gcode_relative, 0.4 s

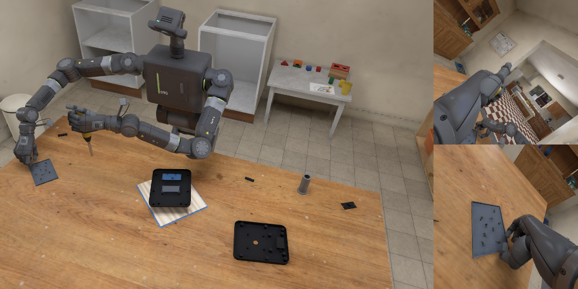R 475 -536 28, 0 1 -100, 96 27 0, 3, tips 17 33 107, 18 60 108, 6 43 74, -10 40 66, -21 39 60. L 470 -251 393, -27 -96 10, -96 25 -15, 0, tips 66 -95 79, 22 -46 80, 5 -41 78, -11 -42 76, -29 -48 75. Base. Camera 1317 509 1126, -75 -17 -65, -28 96 7

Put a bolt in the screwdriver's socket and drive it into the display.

T1 G91 G1 X-1.4 Y3.7 Z-8.6 A-0.3 B-0.4 C0.0 S3.2
